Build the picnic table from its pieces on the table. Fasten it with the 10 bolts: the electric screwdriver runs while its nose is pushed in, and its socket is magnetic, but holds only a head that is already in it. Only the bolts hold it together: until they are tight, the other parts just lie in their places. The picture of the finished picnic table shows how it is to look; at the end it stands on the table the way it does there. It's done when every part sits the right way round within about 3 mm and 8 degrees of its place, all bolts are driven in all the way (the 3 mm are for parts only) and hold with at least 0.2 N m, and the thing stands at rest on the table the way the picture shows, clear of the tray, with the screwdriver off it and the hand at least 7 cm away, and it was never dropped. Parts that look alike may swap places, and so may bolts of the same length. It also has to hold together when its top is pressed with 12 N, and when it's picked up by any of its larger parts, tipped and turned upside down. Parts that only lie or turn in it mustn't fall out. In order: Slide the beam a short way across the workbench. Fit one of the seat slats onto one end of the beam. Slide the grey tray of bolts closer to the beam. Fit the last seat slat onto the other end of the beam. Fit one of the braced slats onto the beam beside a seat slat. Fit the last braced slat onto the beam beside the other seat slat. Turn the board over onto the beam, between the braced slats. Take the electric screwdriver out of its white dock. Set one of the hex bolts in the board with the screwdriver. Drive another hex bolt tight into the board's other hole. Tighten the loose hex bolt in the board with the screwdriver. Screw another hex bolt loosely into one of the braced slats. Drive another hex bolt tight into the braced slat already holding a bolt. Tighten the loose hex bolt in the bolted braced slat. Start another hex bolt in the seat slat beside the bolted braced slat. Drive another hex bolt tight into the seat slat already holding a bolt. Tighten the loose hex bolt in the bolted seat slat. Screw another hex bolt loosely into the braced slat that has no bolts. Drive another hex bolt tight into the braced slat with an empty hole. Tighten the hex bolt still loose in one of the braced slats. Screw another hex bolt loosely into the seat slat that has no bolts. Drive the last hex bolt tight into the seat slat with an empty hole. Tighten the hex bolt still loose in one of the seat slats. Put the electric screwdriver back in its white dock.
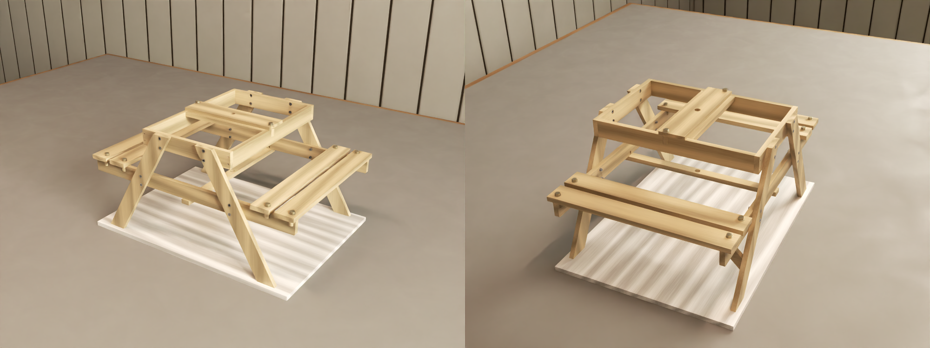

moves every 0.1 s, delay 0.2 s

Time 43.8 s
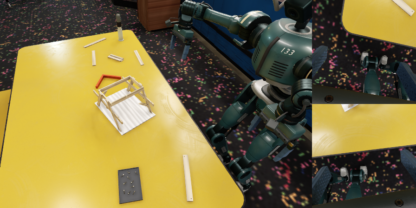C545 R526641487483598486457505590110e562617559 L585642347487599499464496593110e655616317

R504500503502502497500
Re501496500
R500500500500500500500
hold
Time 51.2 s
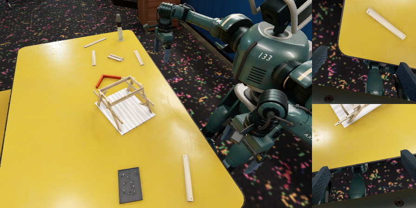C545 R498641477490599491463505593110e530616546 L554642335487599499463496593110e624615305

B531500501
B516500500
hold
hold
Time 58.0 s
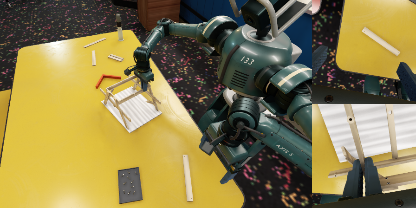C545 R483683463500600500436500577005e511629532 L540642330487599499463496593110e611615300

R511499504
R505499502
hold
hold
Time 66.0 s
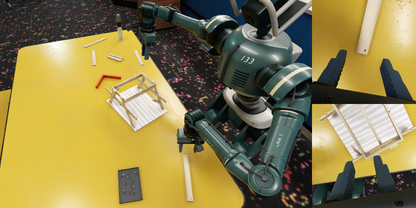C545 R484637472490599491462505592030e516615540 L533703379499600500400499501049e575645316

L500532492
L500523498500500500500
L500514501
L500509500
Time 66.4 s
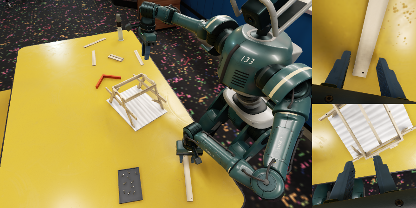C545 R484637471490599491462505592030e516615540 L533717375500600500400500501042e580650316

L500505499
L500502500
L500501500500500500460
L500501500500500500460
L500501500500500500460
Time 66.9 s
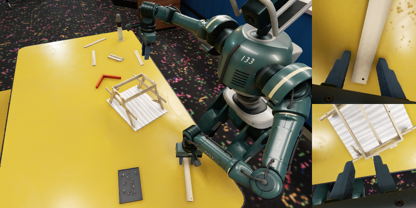C545 R484637472490599491462505593030e516615540 L533720375500600500400500501042e580652317

hold
hold
hold
hold
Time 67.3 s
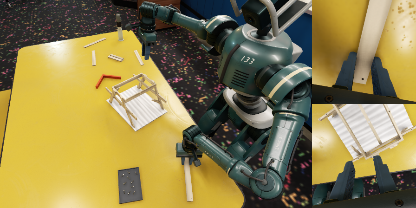C545 R484637472490599491462505593030e516615540 L533720375501600500400501501024e580652317

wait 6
R500499499 L498500500
R502496492498495499500 L498491500500500501500e498494497
R505492483496488498500 L499479500
R508488473494481498500 L500467502503503501500
R511486465491475499500 L499459504507507502500
R512484461490472499500 L497453508511513505500
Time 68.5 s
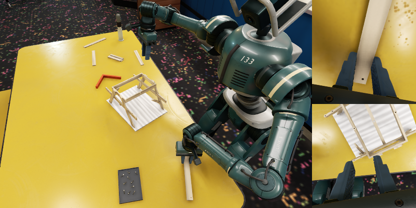C545 R485636468492599487455508589030e514615538 L533716375499600500400499501024e579650316

R512483461489472500500 L495450513515518508500e511478485
R512483461488473501500 L494448515517520510500
R512483461487473503500 L495447516517520512500
R512483461486473504500 L495447516517520514500
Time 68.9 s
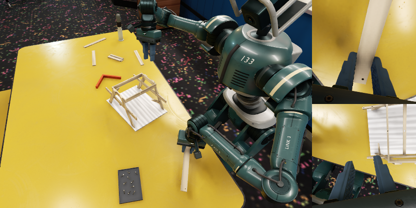C545 R490629452501596472424519562030e507615529 L532696378493598516402490519024e583642311

R512483461486474505500e488501479 L494447516517520515500
R512483461485475506500 L495446517516519517500
R511482461484475507500 L496446517515518518500
R511482462484476508500 L495446517515517519500
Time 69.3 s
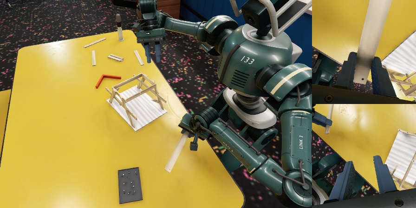C545 R496620433512588454404523518030e500616517 L529670386482587547419460543024e591633305

R510481464484477509500 L493445517515516520500
R509483469486481508500 L494446516514515522500
R508486474488485507500 L495447515513514522500
R506490480490489505500 L495453514512511520500
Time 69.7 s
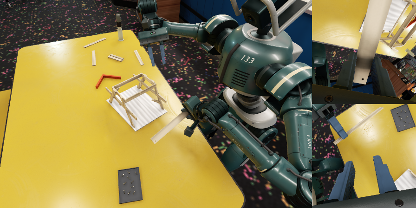C545 R501612417522577440403511479030e496618506 L527646393473567569448430548024e593632304

R503494486493493504500 L495460512510508518500
R501497492496496502500 L496471509507506514500
L498481506505504509500
L499490503503502504500
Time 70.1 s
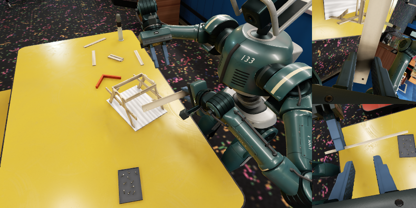C545 R503609409525571435407501464030e495619502 L526629398469549581475413543024e592633305

hold
hold
hold
hold
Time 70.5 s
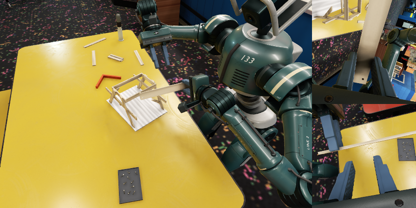C545 R503608409526571434407500463030e495620501 L525623399468543585484409540024e591634306

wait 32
B500499500
B500495500
B500488500
R500500501 B500481500
B500475500
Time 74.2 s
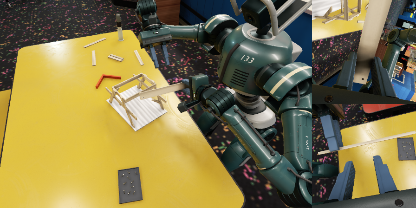C545 R503608409526571434407500463030e495620502 L525623400468542585484409539024e590634306

B500471500
B499468500
B499467500
B500468500
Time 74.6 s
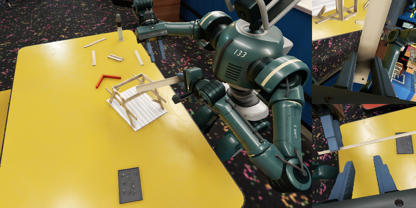C545 R499608420526571434407500463030e491620511 L521623411468543585484410540024e587634316

B500471500
B500475499
B500481499
B500488500
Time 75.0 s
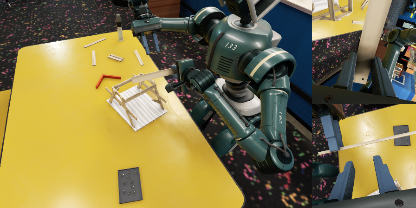C545 R494609433526571434407500463030e486620524 L516624424468543585484410540024e582634329

hold
hold
hold
hold
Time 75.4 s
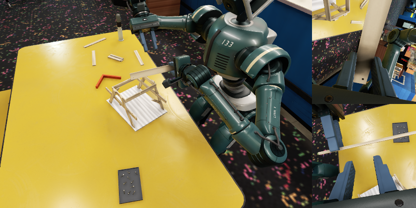C545 R492608437526571434407500463030e484620530 L514623428468543585484410540024e580634334

hold
hold
hold
hold
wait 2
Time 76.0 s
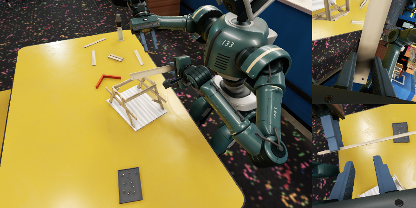C545 R492608437526571434407500463030e484620530 L514623428468543585484410540024e580634334

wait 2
R499501503501502499500 L499504502498500499500
R497505511505506497500 L497515507493499495500
R494510521510511494500 L495527512487498491500
R491515530513517492500 L492539517481496488500
R489518536516521491500 L490548520477495486500
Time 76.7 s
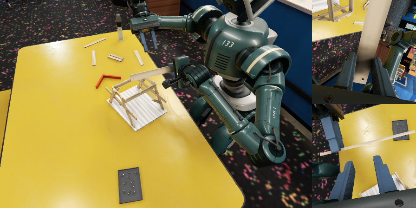C545 R492609439525572435406503467030e484619531 L514626429469547583481412544024e577633335

R488517539517523491500 L490551521475494485500
R488516539516524491500 L491550521474493486500
R489516538515525493500 L493549520474493487500
R489517538515525494500 L493548519474493487500
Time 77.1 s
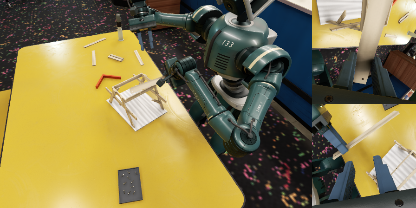C545 R487616454517583447402519498030e488617541 L510646437477576561461436566024e559629343

R489518539514526495500 L492547519474493488500
R490517540513526496500 L491544518476493489500e463493555
R490517541513527497500 L492538516479493491500
R489516540513527498500 L494531512484495494500
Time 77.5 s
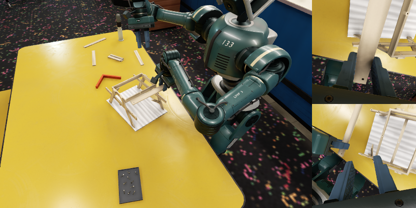C545 R482625473506593463414524545030e495616555 L505669447493598520442479579024e534625369

R489515538511527500500 L498522507491497497500
R490514536510526501500 L500514502497499499500
R492512531508523501500 L501507500
R493509524506518501500
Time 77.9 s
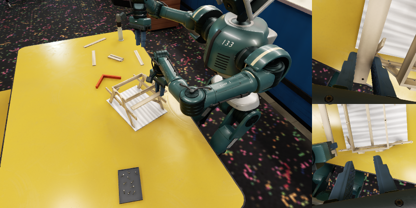C545 R477631490496598479440514579030e501615564 L503682452500600500436500577024e529626380

R495506517505513501500
R497504512503508501500
R498502505
hold
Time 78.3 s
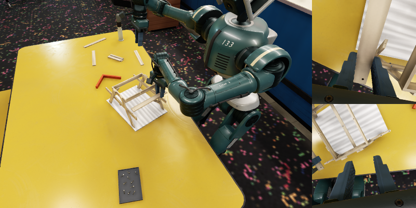C545 R475635499491599489460507591030e504615567 L503683452500600500436500577024e529627380

hold
R500500500
hold
hold
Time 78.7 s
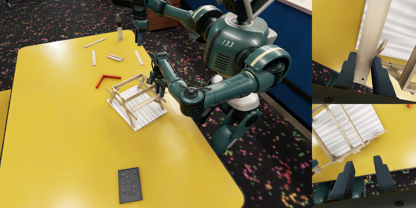C545 R474635500490599490463506593030e505615568 L503683452500600500436500577024e529627380

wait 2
L501507501
L502518501
L502523501
L501521500
L500516500
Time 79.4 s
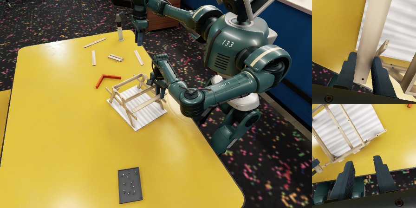C545 R474635500490599490463506593030e505615568 L504686452500600500436500577024e529629381

L500511500
L500507500
L501505499
L501504499
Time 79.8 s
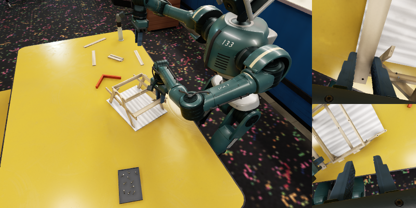C545 R474635500490599490463506593030e505615568 L504694452500600500436500577024e530633381

hold
hold
hold
hold
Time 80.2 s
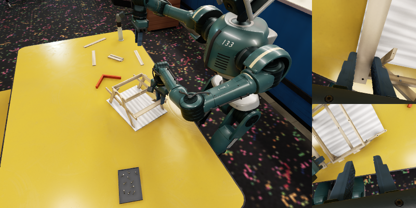C545 R474635500490599490462506593030e505615568 L504695452500600500436500577024e530633381

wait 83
R500499500 L500500500500500500514
R499491500499500502500 L500500500500500500507
R498482499497500505500
R497472499495500507500e503490502 L500493500
R497467499493500507500 L500484499
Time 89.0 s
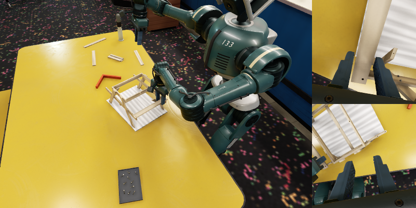C545 R474631500487598488462506592030e505614568 L504695452500600500436500577031e530633381

R498469499494500507500 L499474496500502500500
R498474499495500506500 L498468491500505500500
R498482498496500504500 L496472475499512500500
R499489499498500503500 L494480459499519500540e511483466
